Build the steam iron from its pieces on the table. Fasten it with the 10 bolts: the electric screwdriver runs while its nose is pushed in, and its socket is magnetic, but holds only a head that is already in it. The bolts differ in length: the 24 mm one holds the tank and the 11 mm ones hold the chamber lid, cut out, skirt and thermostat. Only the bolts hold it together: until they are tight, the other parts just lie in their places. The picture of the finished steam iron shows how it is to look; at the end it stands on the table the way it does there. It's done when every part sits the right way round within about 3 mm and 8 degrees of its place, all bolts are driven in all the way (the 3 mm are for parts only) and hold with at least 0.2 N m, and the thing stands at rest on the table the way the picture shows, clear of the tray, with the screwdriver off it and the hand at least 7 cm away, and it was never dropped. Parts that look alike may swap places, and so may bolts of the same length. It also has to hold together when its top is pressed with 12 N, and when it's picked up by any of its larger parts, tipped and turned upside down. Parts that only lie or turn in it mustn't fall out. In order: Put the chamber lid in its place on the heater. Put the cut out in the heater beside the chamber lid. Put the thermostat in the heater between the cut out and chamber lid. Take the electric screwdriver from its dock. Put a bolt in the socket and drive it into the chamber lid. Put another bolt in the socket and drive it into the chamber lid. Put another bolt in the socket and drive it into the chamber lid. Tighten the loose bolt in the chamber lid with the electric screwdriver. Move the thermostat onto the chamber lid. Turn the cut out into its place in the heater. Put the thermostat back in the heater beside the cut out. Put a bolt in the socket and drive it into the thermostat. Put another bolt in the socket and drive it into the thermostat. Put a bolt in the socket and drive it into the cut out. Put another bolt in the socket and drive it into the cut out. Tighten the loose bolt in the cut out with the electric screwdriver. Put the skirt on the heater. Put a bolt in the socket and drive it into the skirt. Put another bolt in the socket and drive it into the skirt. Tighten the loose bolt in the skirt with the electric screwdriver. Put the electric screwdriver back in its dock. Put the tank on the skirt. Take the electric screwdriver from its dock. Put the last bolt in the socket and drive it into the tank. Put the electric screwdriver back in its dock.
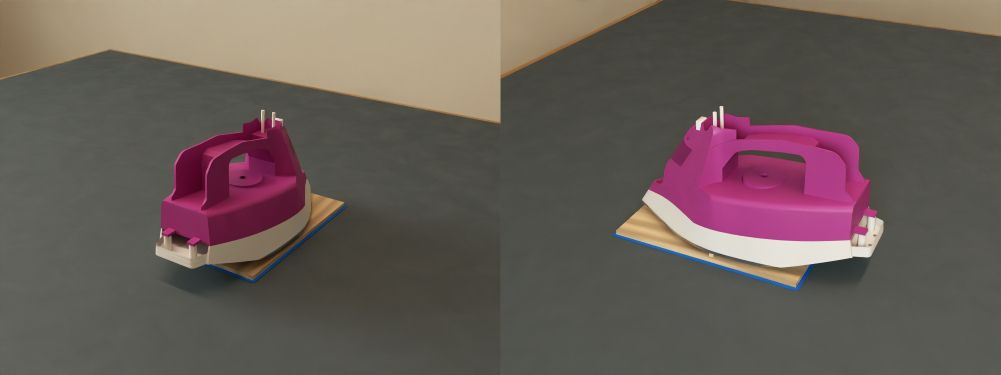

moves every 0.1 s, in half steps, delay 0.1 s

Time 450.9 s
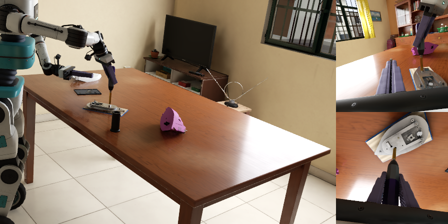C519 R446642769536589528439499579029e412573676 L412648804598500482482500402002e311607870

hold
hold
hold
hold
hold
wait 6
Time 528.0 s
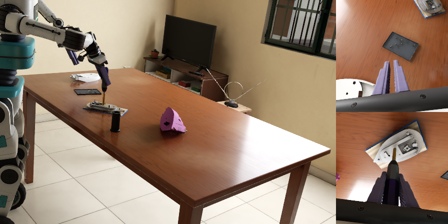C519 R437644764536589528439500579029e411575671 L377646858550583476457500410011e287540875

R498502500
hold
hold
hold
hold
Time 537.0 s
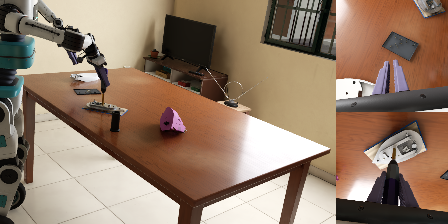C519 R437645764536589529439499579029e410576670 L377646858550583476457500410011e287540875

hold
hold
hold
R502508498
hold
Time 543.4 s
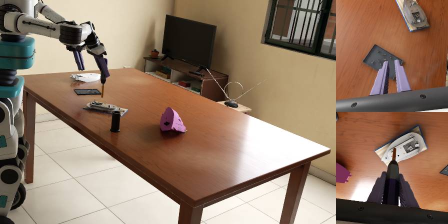C519 R436628753536589528440499580029e409568661 L391649834535585461456478413016e299561881

R500440432500504500500 L547514416494498518507e578638479
R500442430500504500500 L547516420498498518500
R500442428500504500500 L545516422501496516503
R498446432500504500500 L543518421505492516500
R495452441 L543518419509490517500
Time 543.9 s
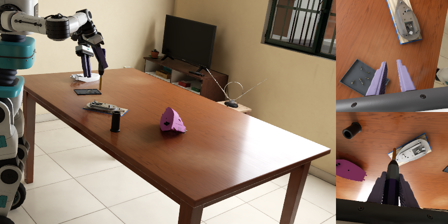C519 R436613734537589527443499582029e400560644 L403653812522589459464468412026e320595875

R498464458500502500500 L543520417513488517500
R500476472 L545522420515486517504
R501488486 L545522422519484518500
L543522421523482516500
L541522421525478514500
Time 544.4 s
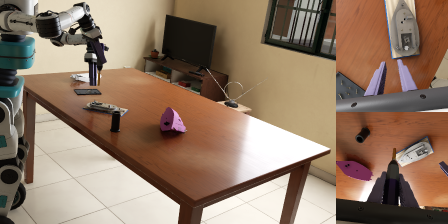C519 R435606725537589526444499583029e394558635 L415659790510596474480477405030e349608856

L537522423525478514500
L532520431523480512500
L527516442521482510500
L522510460516486505500
L514506473510490503500
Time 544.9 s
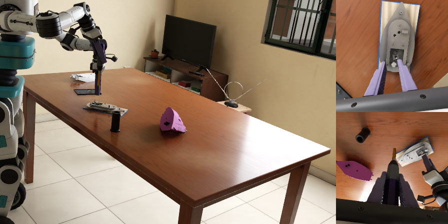C519 R435606725537589526444499583029e394558636 L424664772501600497501497400030e371607829

L507504487
hold
hold
hold
hold
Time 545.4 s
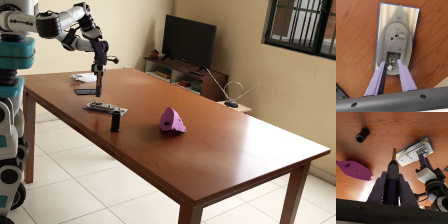C519 R435606725537589526444499583029e394558636 L425665769500600500504500400030e374605822

hold
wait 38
L500504500
L498514500
L498524500
L500532500
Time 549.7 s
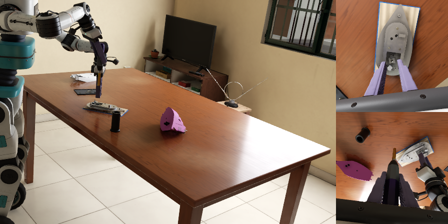C519 R435606725537589526444499583029e394558636 L425667769500600500504500400030e374606822

L500534500
L498532500
L498526500500500500494
L500516500
L502508500
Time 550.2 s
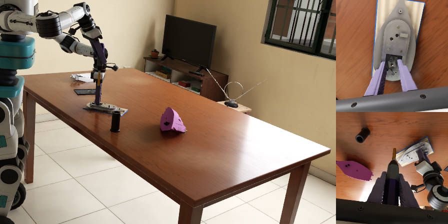C519 R435606725537589526444499583029e394558636 L425675769500600500504500400030e373608821

L502504500500500500504
hold
hold
L500498500500500500484
hold
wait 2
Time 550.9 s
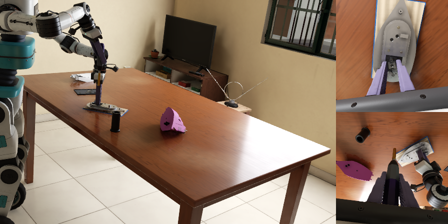C519 R435606725537589526444499583029e394558636 L425676769499600500504500400024e373609821

hold
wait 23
L500498500
L500492500
L502486498
L508482497500506500500
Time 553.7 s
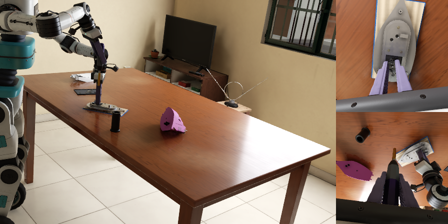C519 R435606725537589526444499583029e394558635 L425675769500600500504500400017e373608821

L519482494500514500500
L533488491500522500500
L541494488500528500500
L541498489498528500500
L535502491498524500500
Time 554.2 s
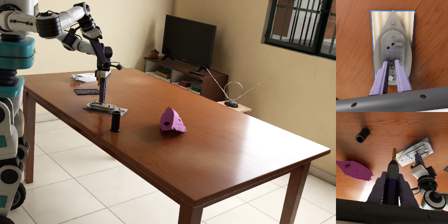C519 R435606725537589526444499583029e394558636 L432671767499600500488500401017e377603816

L522508496500514500500
L508512497500506498500
L502512500
L500508500
hold
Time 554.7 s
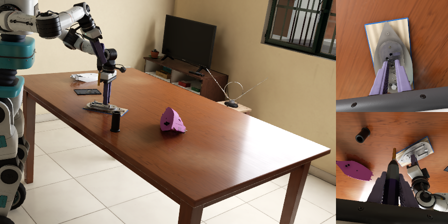C519 R435606725537589526444499583029e394558636 L437674766499600500476500403017e379601812

hold
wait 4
L500500500500500500508
hold
L500500500500500500515
L500500500500500500507
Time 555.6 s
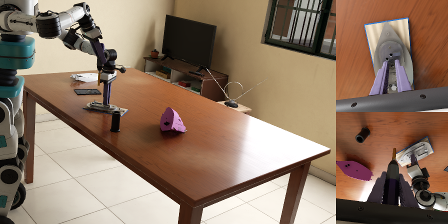C519 R435606725537589526444499583029e394558635 L437674766499600500476500403017e379601811

L500490500
L500472500
L500462502
L500462500
L500472500
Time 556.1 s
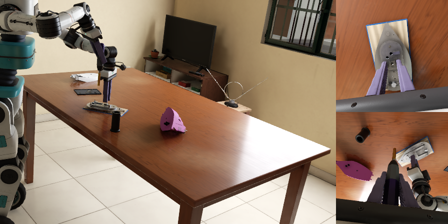C519 R435606725537589526444499583029e394558635 L437669766499600500476500403024e380600813

L500486500
hold
hold
hold
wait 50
L498500502500504500500
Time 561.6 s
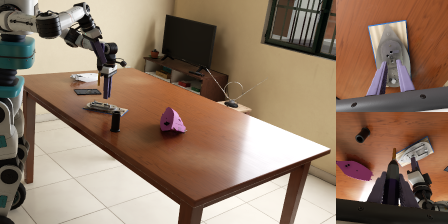C519 R435606725537589526444499583029e394558635 L437665766499600500476500403024e380598813

L494500501500510500500
L486500501500522498500
L480500502500538496500e490514523
L474502504498552496500
L469502505500560496500
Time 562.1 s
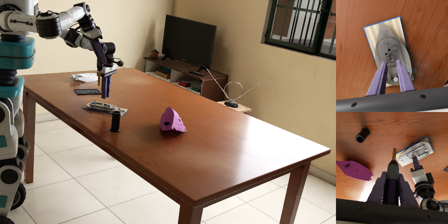C519 R435606725537589526444499583029e394558635 L435665767501600500460500408024e379600817

L469500505500564496500
L472498504502568498500
L475500506502568498500
L477500506502568500500
L475502506502568500500
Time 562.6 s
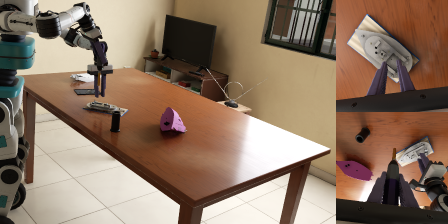C519 R435606725537589526444499583029e394558636 L428666768504600499414504448024e377600826

L477500506504572500500
L479500506504572502500
L483500507504570502500e499492512
L485502507502568504500
L487502507502568504500
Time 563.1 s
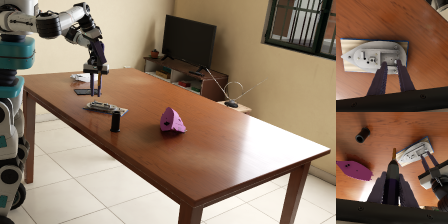C519 R435606725537589526444499583029e394558636 L423666770504600500401504513024e376597831

L491500507504562502500
L492500505502556502500
L492500503502546504500
L494502503502532502500
L496500502500518502500
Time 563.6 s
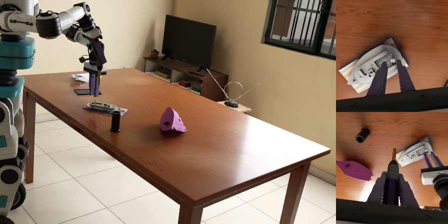C519 R435606725537589526444499583029e394558636 L420666772501600501422500563024e377594833

hold
L500500500500500500500
L500500500
hold
hold
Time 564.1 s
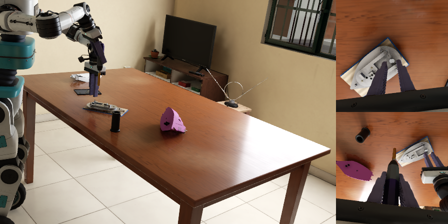C519 R435606725537589526444499583029e394558636 L420666772500600501428499569024e377594833

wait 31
L500504500
L500516500500498500500
L500528498500496500500
L500536498
L500538500500498500500
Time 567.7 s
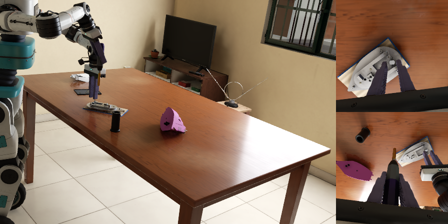C519 R435606725537589526444499583029e394558636 L420670772500600501426499567024e377595833

L500534502
L500526500
hold
L500504500
L500500500500500500485
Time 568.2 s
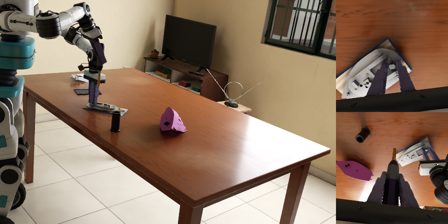C519 R435606725537589526444499583029e394558636 L420677772500600501426499567024e376598831

hold
hold
L500500500
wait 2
L500500500498500500493
hold
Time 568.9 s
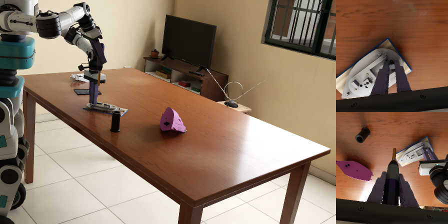C519 R435606725537589526444499583029e394558636 L420677772500600501426499567015e376598831

L498500500500500500500
hold
hold
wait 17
L500496500
L502488500
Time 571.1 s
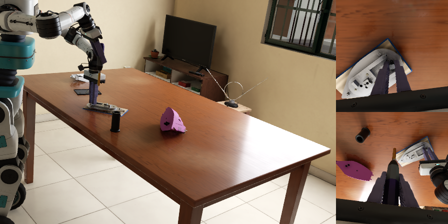C519 R435606725537589526444499583029e394558636 L420677772500600501426499567015e376598831

L502480500500494500500
L500478500500488500500
L500484498502478500500
L500490496502466500500
L501492494500456500500e497512494
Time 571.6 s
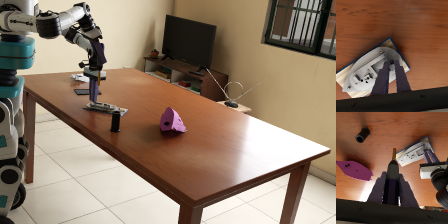C519 R435606725537589526444499583029e394558636 L420673772500600501420499560015e376597832

L499494494500454498500
L499494494502462498500
L500496496502472500500
L502498498500482500500
hold
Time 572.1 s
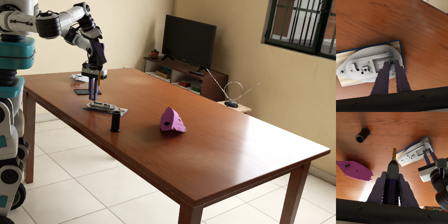C519 R435606725537589526444499583029e394558636 L420671770500600502404499527015e376599830

hold
hold
hold
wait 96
L498504500
L498508500
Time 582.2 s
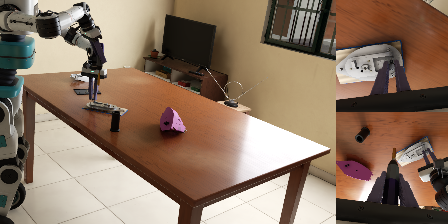C519 R435606725537589526444499583029e394558636 L420671770500600502403499524015e376599830

L498516500
L498522500
L498522500
L500518500
L500512500498500500500
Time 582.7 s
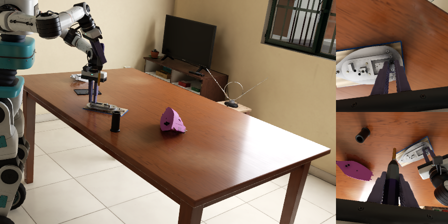C519 R435606725537589526444499583029e394558636 L419676770500600502403499524015e375601829

L500506500
L500502500
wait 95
L500502500500500500507
hold
L500502500500500500514
L500502500500500500506
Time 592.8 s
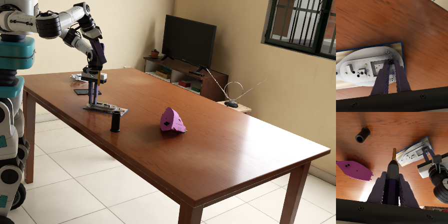C519 R435606725537589526444499583029e394558636 L420677770500600501403500524015e375601829

hold
hold
hold
hold
hold
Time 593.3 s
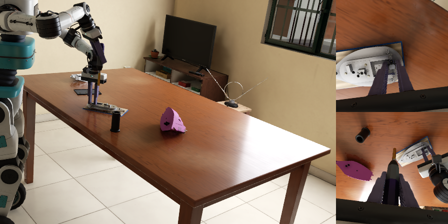C519 R435606725537589526444499583029e394558636 L419678770500600501403500524021e375602829

hold
L500492500
L500474502
L500460502
L500460500
L500470498
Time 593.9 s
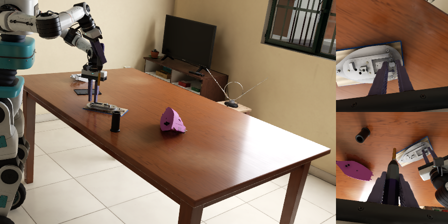C519 R435606725537589526444499583029e394558636 L420673771500600501403500524021e375600830

hold
L500496500
hold
hold
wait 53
L502498498500508500500
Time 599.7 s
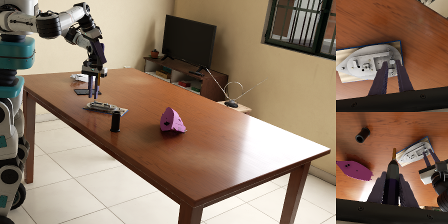C519 R435606725537589526444499583029e394558636 L420669770500600501403500524021e376598831

L508498499500516500505
L512496497500528500500
L516496497502540500504
L520494498502550500500
L524492498500556500505
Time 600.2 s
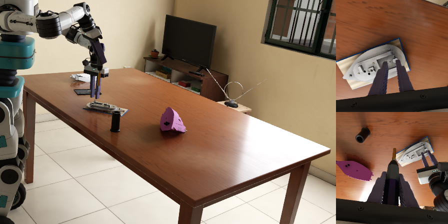C519 R435606725537589526444499583029e394558636 L423668770500600502412499548021e378596829

L524490496500558500500
L525490494500558500507
L525492494500560500500
L525492494500562500500
L524492496500560500500
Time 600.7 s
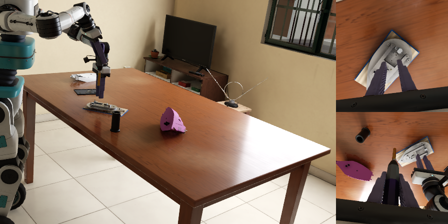C519 R435606725537589526444499583029e394558636 L430666768500600502451499587028e381591825

L524492496500558500500e508492483
L524492496500558500500
L522492496500556500505
L520492496500552500500
L516494497500544500500
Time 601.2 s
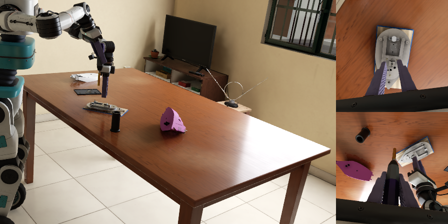C519 R435606725537589526444499583029e394558636 L437664766501600501503499600028e384587820

L512496499500532500500
L508496499500518500505
L502498500500508500505
L500498500500502500497
hold
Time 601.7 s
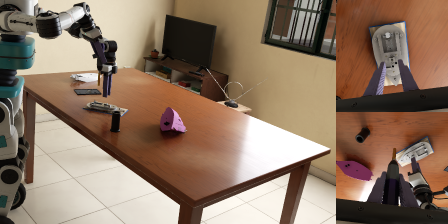C519 R435606725537589526444499583029e394558636 L439663766500600501524499597033e385586818

hold
hold
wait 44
L498508500
L498520498
L498532498
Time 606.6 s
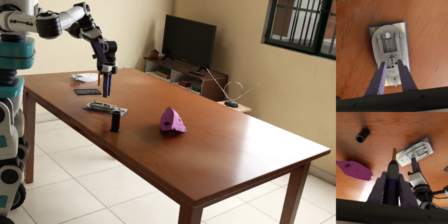C519 R435606725537589526444499583029e394558636 L439664766500600501524499597030e385586818

L500536498
L500536498
L502532500500500498494
L502524502
L500514502
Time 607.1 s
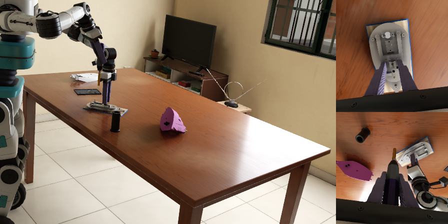C519 R435606725537589526444499583029e394558636 L439673765501600501524498597030e384590815

L500506500498500500504
hold
L500500500500500500500
L500498500500500500484
hold
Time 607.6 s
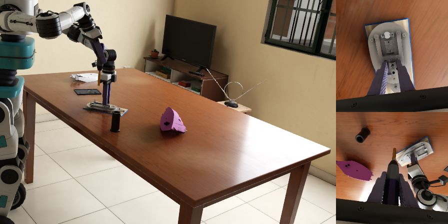C519 R435606725537589526444499583029e394558636 L439674765501600501524499597017e383591815

hold
L500500500
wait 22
L500494500
L500486502
L492482503
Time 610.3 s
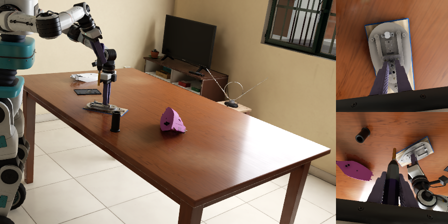C519 R435606725537589526444499583029e394558636 L439674765501600501524499597017e383591815

L480486504502500500500
L467490507
L459494511502500500500
L459498511502500500500
L465500507502500500500
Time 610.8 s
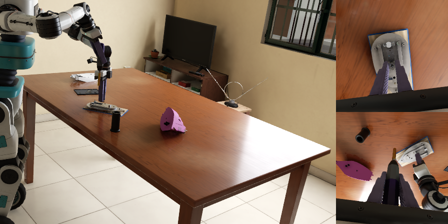C519 R435606725537589526444499583029e394558635 L431670767502600502524498597017e382590823

L478500504
hold
hold
hold
hold
hold
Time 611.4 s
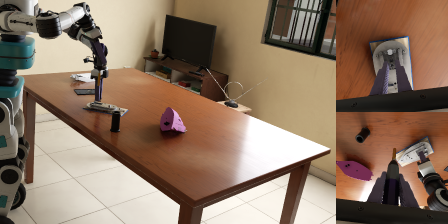C519 R435606725537589526444499583029e394558636 L428670768502600503524497597017e381590826

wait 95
L500504500
L502508500
L500516500
L500520500498500500500
L500520500
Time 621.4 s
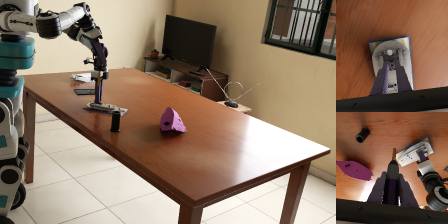C519 R435606725537589526444499583029e394558636 L428673768501600503524497597017e381591826

L500518500
L498514498
L500508500
hold
hold
hold
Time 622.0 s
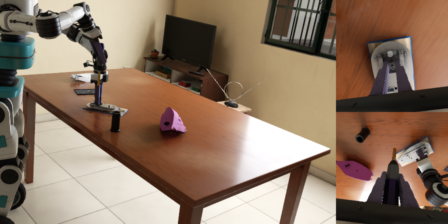C519 R435606725537589526444499583029e394558636 L428676768501600502524498597017e380593825

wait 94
L500502500500500500508
hold
L500502500500500500514
L500502500500500500507
L498496496
L496478496
